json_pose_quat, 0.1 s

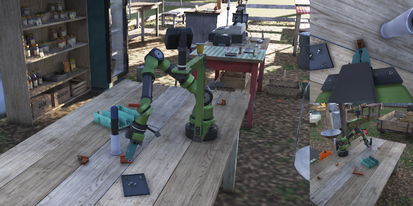R 232 399 35, 28 16 -95, 51 -86 0, 8. Camera -346 1702 771, 32 -89 -33, -94 -34 1
{"arm": {"position": [0.232, 0.399, 0.035], "rotation": [0.041, -0.952, -0.260, -0.157], "gripper": 0.008}}

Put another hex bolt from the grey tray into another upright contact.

{"arm": {"position": [0.231, 0.398, 0.029], "gripper": 0.000}}
